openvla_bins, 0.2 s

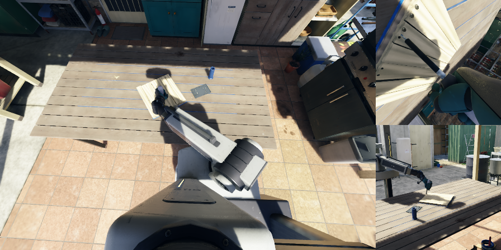R -146 -240 902, 57 -59 58, -81 -28 51, 0, tips 35 65 102, 19 32 74, 5 29 74, -8 26 68, -20 27 70. Base. Camera 884, 0 -36 -93

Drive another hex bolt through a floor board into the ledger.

128 128 129 128 128 128 0 128 128 128 128 128 128 128 128 128 128 128 128 128 128 128 128 128 128
